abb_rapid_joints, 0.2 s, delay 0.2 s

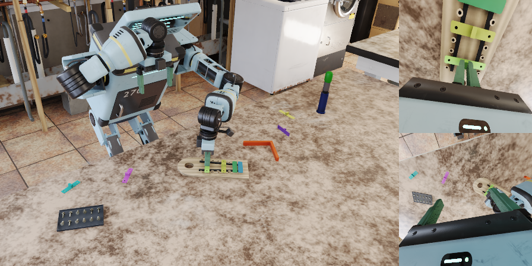R joints 142 28 -68 103 -64 115 -96, 417 -115 345, 0 -1 -100, 0 100 -1, 110. L joints 111 10 -83 74 78 -92 112, 570 18 36, 0 0 -100, 75 -66 0, 7. Torso joints 329. Base. Camera 1482 -771 915, -66 54 -53, 62 79 3
T_ROB_R: MoveAbsJ [141.7,27.9,-68.2,103.1,-64.0,114.5,-95.7], vmax, fine, tool0;
T_ROB_R: g_MoveTo 110.0;
T_ROB_L: MoveAbsJ [110.8,9.8,-82.5,73.8,77.6,-92.0,111.6], vmax, fine, tool0;
T_ROB_L: g_MoveTo 6.8;
Set_torso [329.4];
Set_base [0.0,0.0,0.0];

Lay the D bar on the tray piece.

T_ROB_L: MoveAbsJ [110.7,9.7,-82.6,73.7,77.5,-91.8,111.6], vmax, fine, tool0;
T_ROB_L: g_MoveTo 21.8;
